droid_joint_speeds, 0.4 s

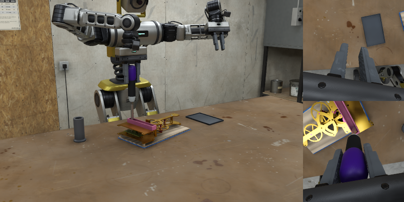R joints 113 41 -112 89 -74 83 43, 497 -222 227, 2 0 -100, 0 -100 0, 34. L joints 84 76 -55 125 -88 94 34, 399 289 315, 41 -11 -91, -26 -97 0, 20. Torso joints 382. Base. Camera 1557 -724 450, -85 47 -25, 49 87 -1

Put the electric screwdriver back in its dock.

[0.17, -0.04, 0.03, -0.10, 0.14, 0.17, -0.06, 1.00, 0.00, 0.00, 0.00, 0.00, 0.00, 0.00, 0.00, 0.82, -0.001, 0.000, 0.000, 0.000]
